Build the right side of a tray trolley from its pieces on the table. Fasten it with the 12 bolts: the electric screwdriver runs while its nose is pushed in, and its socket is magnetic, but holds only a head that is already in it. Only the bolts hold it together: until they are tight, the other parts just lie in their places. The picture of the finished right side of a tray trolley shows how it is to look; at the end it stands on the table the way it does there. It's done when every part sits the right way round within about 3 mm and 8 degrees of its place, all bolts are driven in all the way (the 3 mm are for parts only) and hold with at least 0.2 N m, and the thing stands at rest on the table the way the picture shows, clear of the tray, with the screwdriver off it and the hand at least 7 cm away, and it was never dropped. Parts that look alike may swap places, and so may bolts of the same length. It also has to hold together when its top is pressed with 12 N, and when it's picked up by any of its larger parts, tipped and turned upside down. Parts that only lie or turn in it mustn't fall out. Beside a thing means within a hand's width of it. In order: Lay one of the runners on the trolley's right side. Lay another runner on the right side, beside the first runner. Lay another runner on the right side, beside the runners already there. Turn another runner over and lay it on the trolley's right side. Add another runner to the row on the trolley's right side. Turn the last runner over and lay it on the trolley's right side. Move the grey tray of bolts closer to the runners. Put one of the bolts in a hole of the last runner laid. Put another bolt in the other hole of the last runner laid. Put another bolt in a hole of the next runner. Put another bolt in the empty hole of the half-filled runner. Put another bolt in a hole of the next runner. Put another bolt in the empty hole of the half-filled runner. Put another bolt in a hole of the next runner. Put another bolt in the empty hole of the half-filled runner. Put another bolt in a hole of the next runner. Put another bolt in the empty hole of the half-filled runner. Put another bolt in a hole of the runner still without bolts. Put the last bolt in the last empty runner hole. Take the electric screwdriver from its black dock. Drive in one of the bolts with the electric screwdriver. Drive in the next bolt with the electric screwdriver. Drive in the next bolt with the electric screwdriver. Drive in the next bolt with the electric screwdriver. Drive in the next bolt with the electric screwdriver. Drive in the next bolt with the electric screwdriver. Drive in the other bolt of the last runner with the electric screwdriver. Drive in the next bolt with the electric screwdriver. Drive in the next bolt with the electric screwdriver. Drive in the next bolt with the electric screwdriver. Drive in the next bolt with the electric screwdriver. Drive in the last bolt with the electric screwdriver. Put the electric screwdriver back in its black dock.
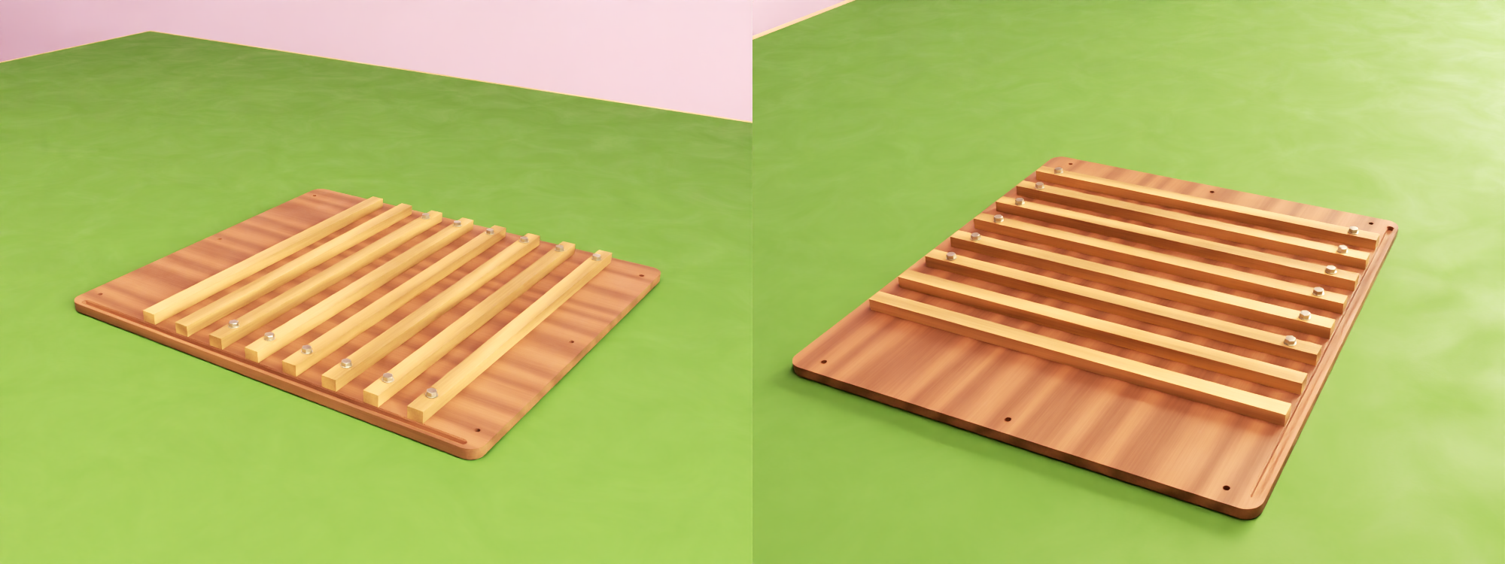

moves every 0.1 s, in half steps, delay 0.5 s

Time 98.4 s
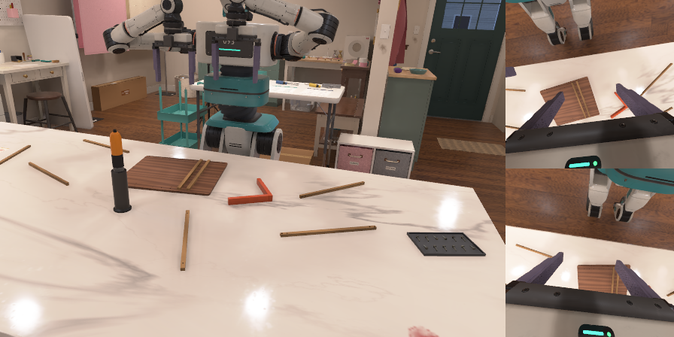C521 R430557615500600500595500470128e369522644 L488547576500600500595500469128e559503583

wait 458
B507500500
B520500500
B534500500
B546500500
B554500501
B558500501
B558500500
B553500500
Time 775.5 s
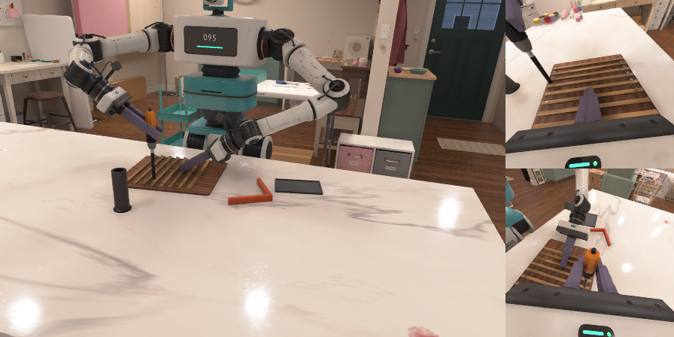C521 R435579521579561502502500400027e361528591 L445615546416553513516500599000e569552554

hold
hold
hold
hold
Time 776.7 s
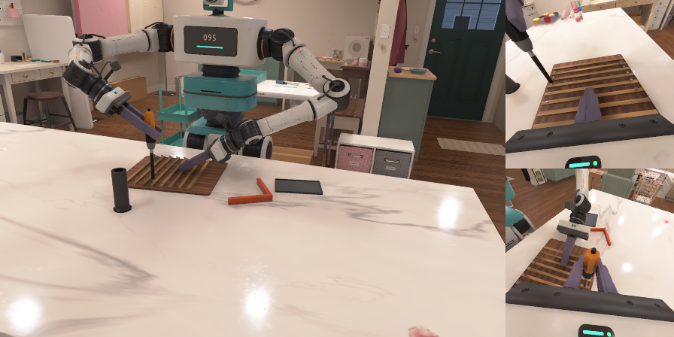C521 R434579521579562502502500400027e361528591 L445615546416553513516500599000e569552554

hold
hold
hold
hold
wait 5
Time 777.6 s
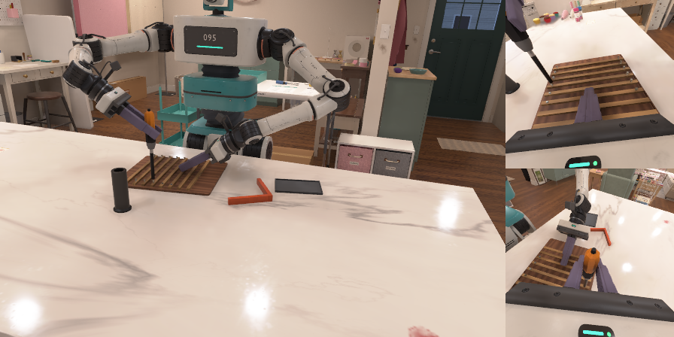C521 R434580521579562502502500400027e361528591 L445615546416553513516500599000e569552554

hold
hold
hold
hold
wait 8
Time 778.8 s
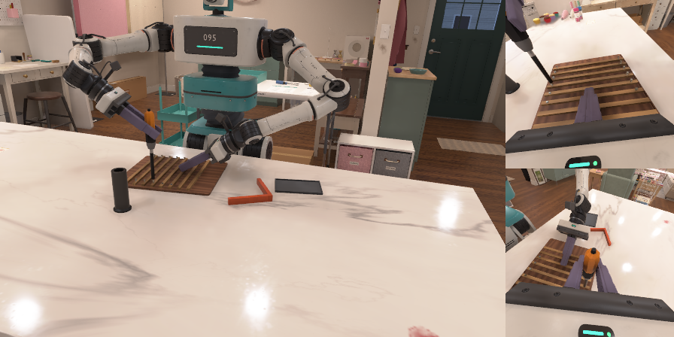C521 R434580521579562502502500400027e361528591 L445615546416553513516500599000e569552554

hold
hold
hold
hold
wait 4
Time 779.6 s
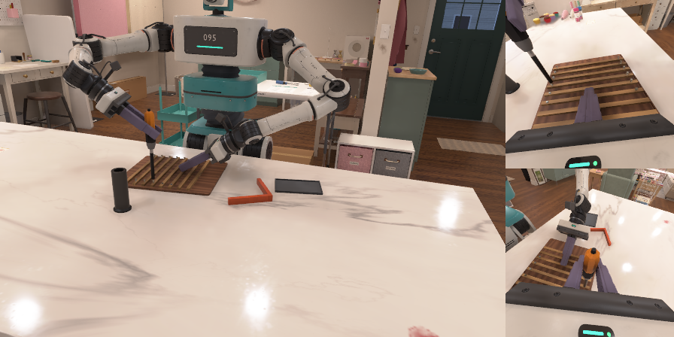C521 R434580521579562502502500400027e361528591 L445615546416553513516500599000e569552554

hold
hold
hold
hold
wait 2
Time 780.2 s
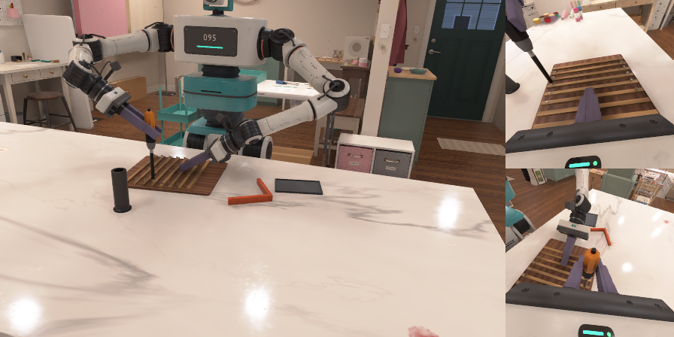C521 R434580521579562502502500400027e361528591 L445615546416553513516500599000e569552554

R501502497
R501504497
R501504497
R499504498
R500504500
R500506500
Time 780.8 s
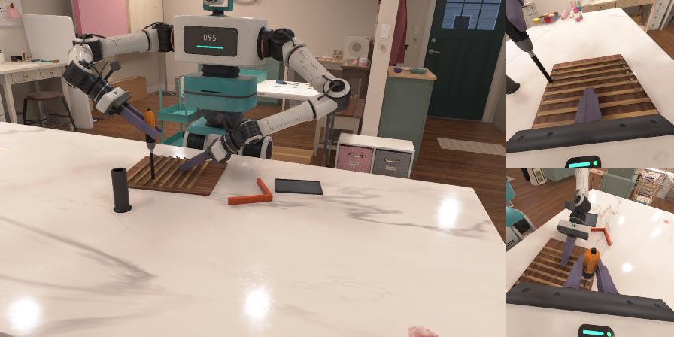C521 R434580521579562502502500400027e361528591 L445615546416553513516500599000e569552554

R500508500
R499510498
R499512498
R500512500
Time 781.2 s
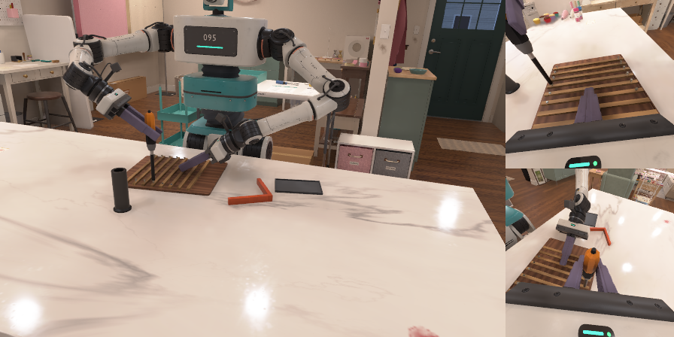C521 R435580520579562502502500400027e362528591 L445615546416553513516500599000e569552554

R500514500
R500512500
hold
hold
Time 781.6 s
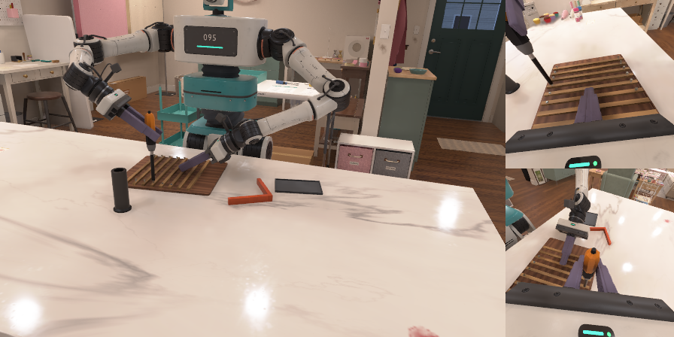C521 R435581520579562502502500400027e362528590 L445615546416553513516500599000e569552554

hold
hold
hold
hold
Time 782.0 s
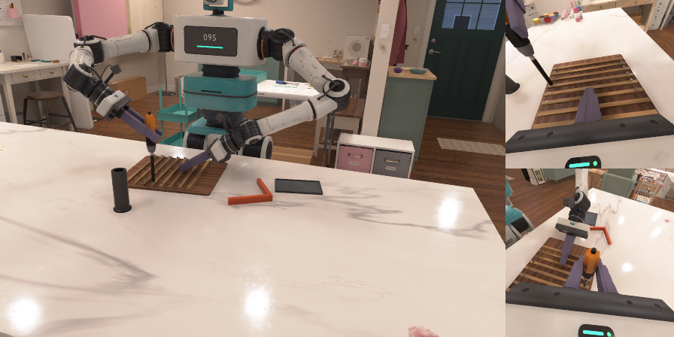C521 R435582520579562502502500400027e362529590 L445615546416553513516500599000e569552554

hold
R500512500
hold
hold
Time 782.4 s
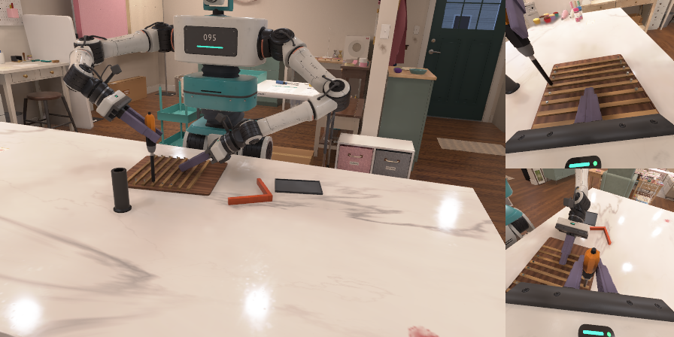C521 R435582520579562502502500400027e362529590 L445615546416553513516500599000e569552554

hold
hold
hold
R498512501
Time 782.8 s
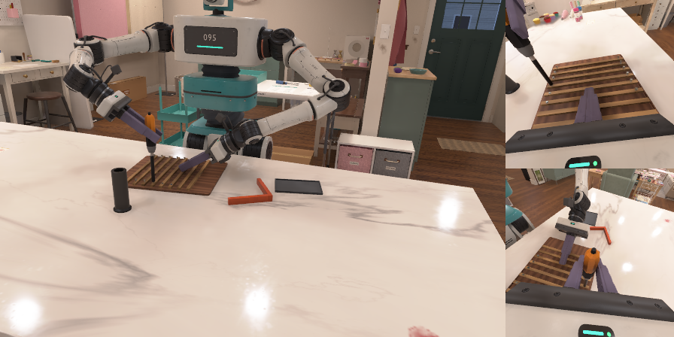C521 R435582520579562502502500400027e362529590 L445615546416553513516500599000e569552554

hold
hold
hold
hold
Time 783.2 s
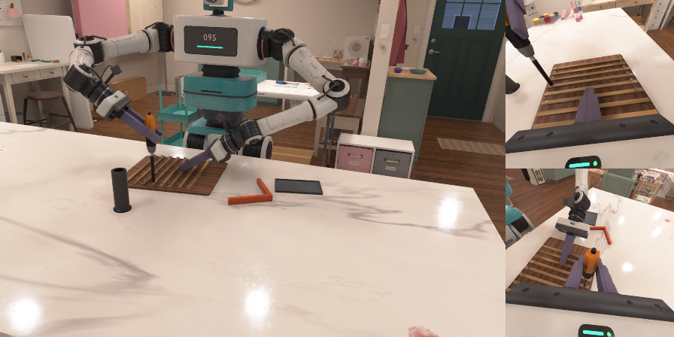C521 R435582520579562502502500400027e363529590 L445615546416553513516500599000e569552554

R500512500
hold
hold
hold
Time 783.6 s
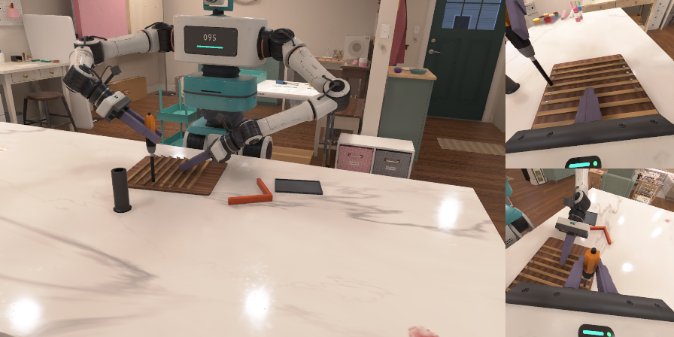C521 R435582520579561502502500400027e362529590 L445615546416553513516500599000e569552554

hold
hold
R500512500
hold
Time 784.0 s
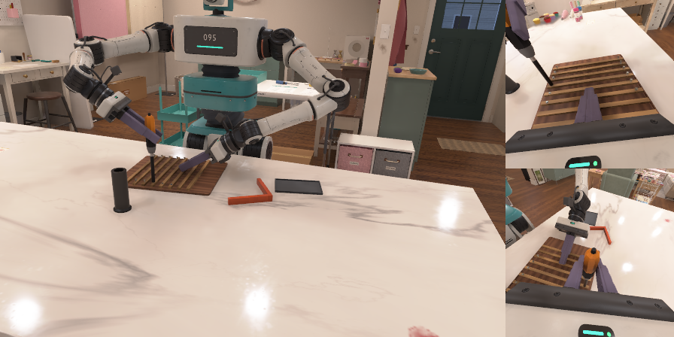C521 R435583520579562502502500400027e363529590 L445615546416553513516500599000e569552554

hold
R500512500
hold
hold
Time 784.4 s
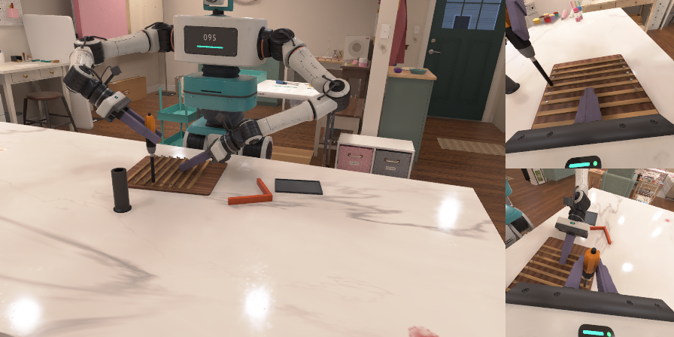C521 R435583520579562502502500400027e363529590 L445615546416553513516500599000e569552554

hold
hold
R500512500
hold
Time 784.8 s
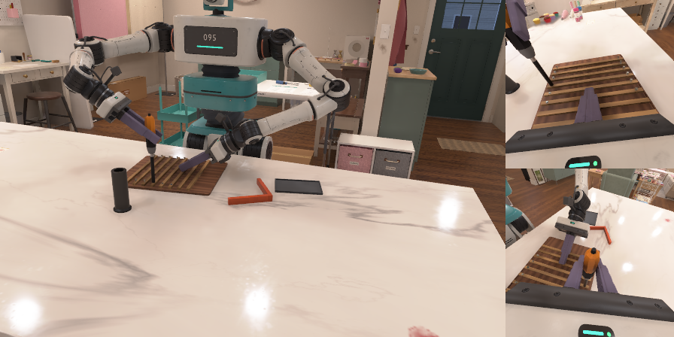C521 R435583520579562502502500400027e363529590 L445615546416553513516500599000e569552554

hold
hold
R500512500
hold
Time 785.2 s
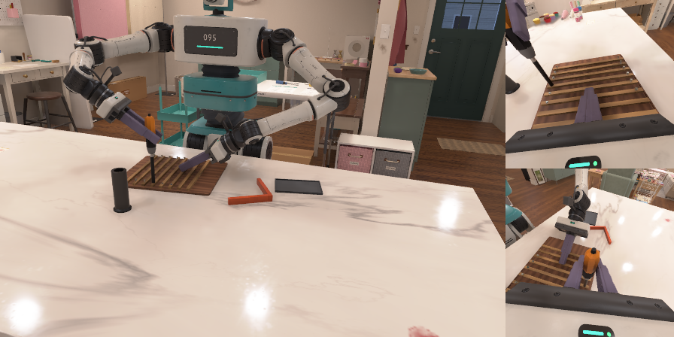C521 R435583520579562502502500400027e363529590 L445615546416553513516500599000e569552554

hold
hold
hold
hold
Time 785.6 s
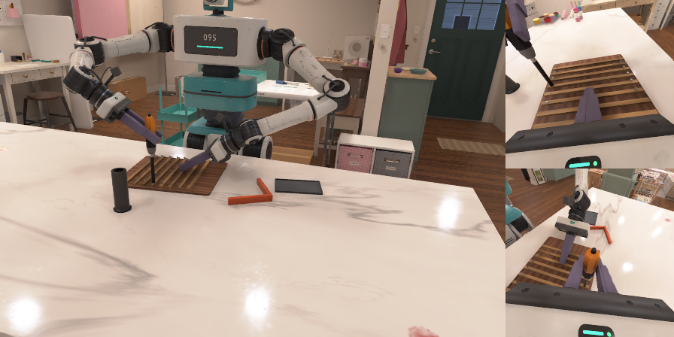C521 R435583520579562502502500400027e363530590 L445615546416553513516500599000e569552554

hold
hold
hold
hold
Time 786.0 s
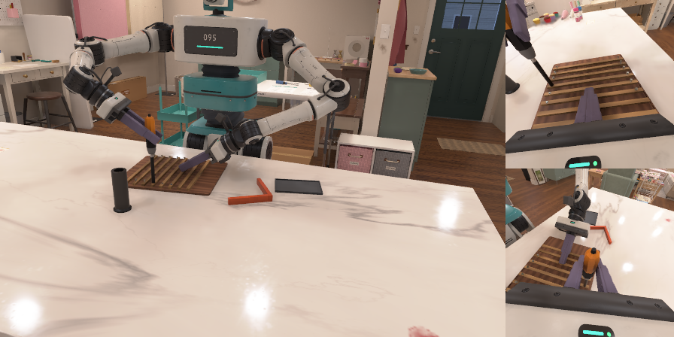C521 R435583520579562502502500400027e363530590 L445615546416553513516500599000e569552554

hold
R500506500
R500498500
R500490500
R500486500
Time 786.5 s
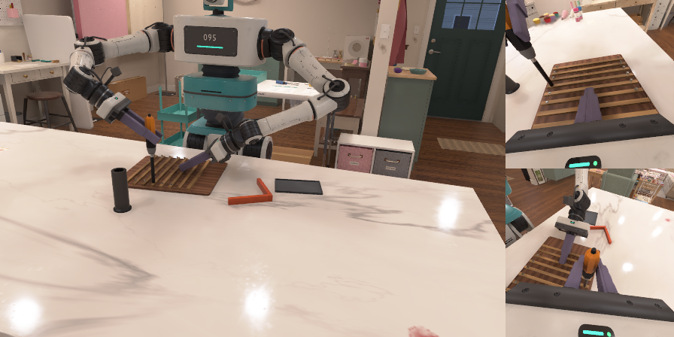C521 R435583520579562502502500400027e363530590 L445615546416553513516500599000e569552554

R490480503
R477484505
R468492506
R470498505
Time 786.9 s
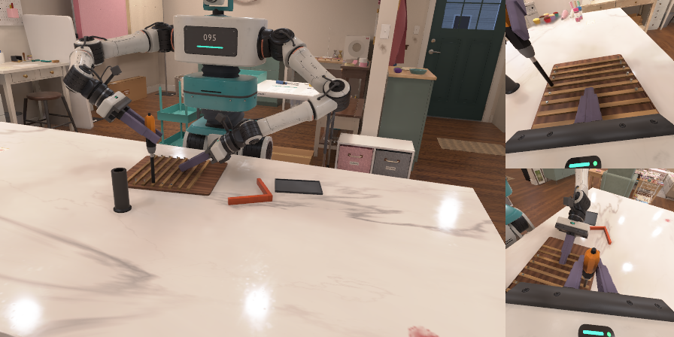C521 R435583520579562502502500400027e362529590 L445615546416553513516500599000e569552554

R480502504
R492502502
hold
hold
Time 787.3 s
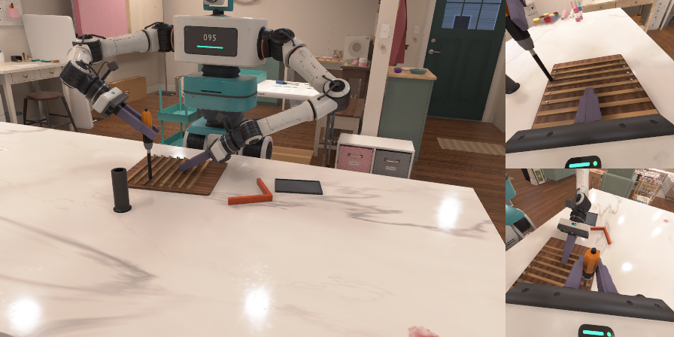C521 R431579521579562502502500400027e360528592 L445615546416553513516500599000e569552554

hold
hold
hold
hold
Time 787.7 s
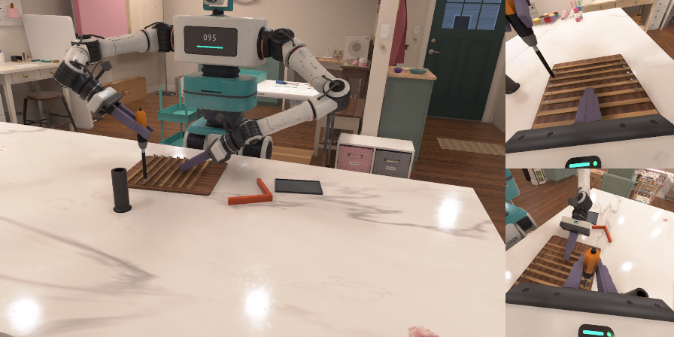C521 R428580522579562502502500400027e359528593 L445615545416553513516500599000e569552554

hold
hold
hold
hold
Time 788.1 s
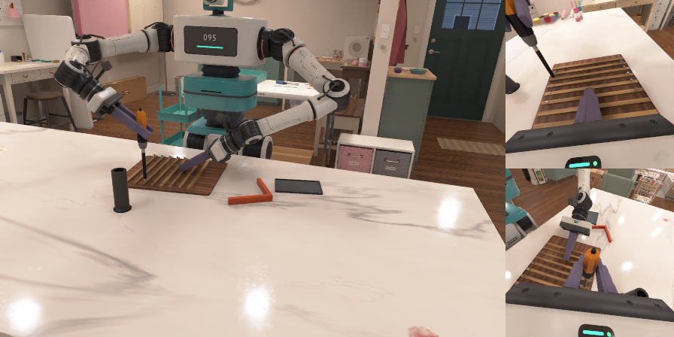C521 R428580522579562502502500400027e359528593 L445615545416553513516500599000e569552554

hold
hold
hold
hold
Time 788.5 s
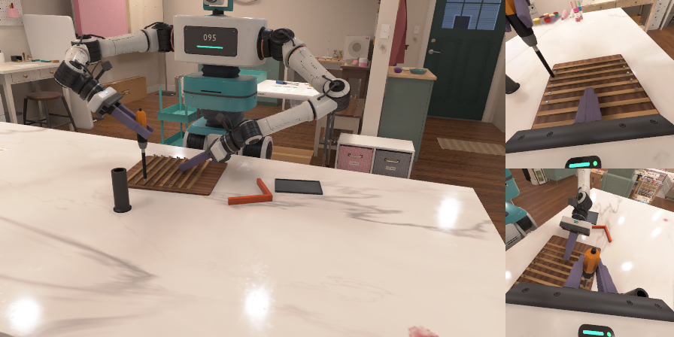C521 R428580522579562502502500400027e359528593 L445615546416553513516500599000e569552554

hold
hold
hold
hold
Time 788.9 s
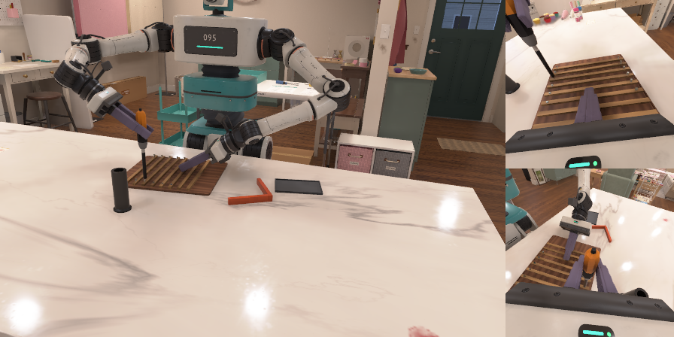C521 R428580522579562502502500400027e359528593 L445615546416553513516500599000e569552554

hold
hold
hold
hold
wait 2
